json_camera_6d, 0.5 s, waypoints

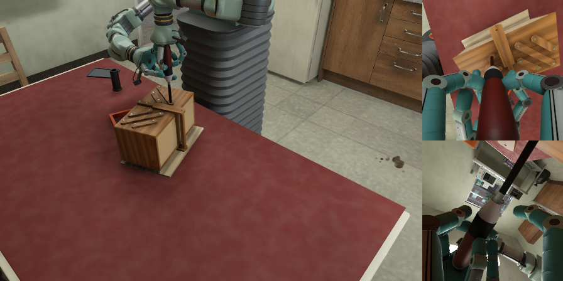R -146 -246 1196, 82 42 -39, 57 -50 65, 70, tips 0 -43 147, 37 21 146, -38 22 147. L -149 -252 1177, 1 82 58, -25 56 -79, 26, tips 0 22 131, 18 -10 132, -18 -9 131. Base. Camera 835, -1 -79 -61
{"right": {"position": [-0.146, -0.246, 1.196], "rotation": [-0.082, 0.753, 0.653, 0.566, -0.504, 0.652], "gripper": 0.070, "thumb": [0.000, -0.043, 0.147], "index": [0.037, 0.021, 0.146], "middle": [-0.038, 0.022, 0.147]}, "left": {"position": [-0.149, -0.252, 1.177], "rotation": [0.969, 0.139, -0.205, -0.247, 0.562, -0.789], "gripper": 0.026, "thumb": [0.000, 0.022, 0.131], "index": [0.018, -0.010, 0.132], "middle": [-0.018, -0.009, 0.131]}, "base": [0.000, 0.000, 0.000]}

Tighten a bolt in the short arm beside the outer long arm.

{"right": {"position": [-0.212, -0.292, 1.211], "rotation": [-0.073, 0.752, 0.655, 0.575, -0.504, 0.644], "gripper": 0.070, "thumb": [0.000, -0.043, 0.147], "index": [0.037, 0.021, 0.146], "middle": [-0.038, 0.022, 0.147]}, "left": {"position": [-0.161, -0.272, 1.167], "rotation": [0.967, 0.144, -0.210, -0.255, 0.564, -0.786], "gripper": 0.011, "thumb": [0.001, 0.007, 0.120], "index": [-0.001, 0.004, 0.117], "middle": [0.000, -0.003, 0.119]}, "base": [0.000, 0.000, 0.000]}
